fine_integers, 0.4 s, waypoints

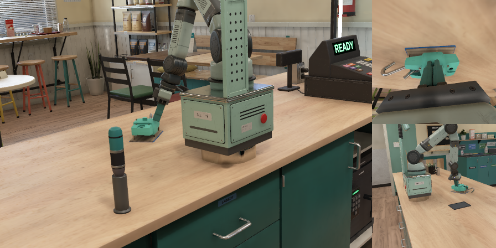R 381 -18 81, 27 27 -92, -68 74 2, 6. Camera -1038 1251 552, 68 -69 -26, -72 -69 -5
38102,-1842,8062,-10004,25900,2319,620

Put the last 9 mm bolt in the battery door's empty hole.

38055,-1979,7913,-9835,25956,2345,20
